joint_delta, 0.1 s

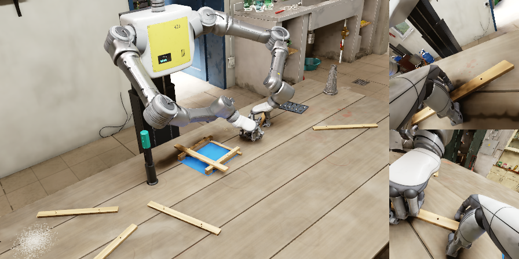R joints 59 17 -102 99 7 -54 111, 472 177 3, -10 29 -95, 92 39 3, 23, tips 15 23 121, 17 78 123, 7 47 80, -11 44 71. L joints 43 62 -69 109 105 -76 -103, 416 287 3, -2 -2 -100, 84 54 -3, 20, tips 16 -25 122, 17 -77 123, 7 -47 80, -11 -43 71. Torso joints 753. Base. Camera 1450 -844 876, -71 50 -50, 61 79 -7

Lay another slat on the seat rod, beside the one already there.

R498499499496496502501494t500504501i500497500m500500500r500500500 L500500500498501500499501t500500500i500500500m500500500r500500500
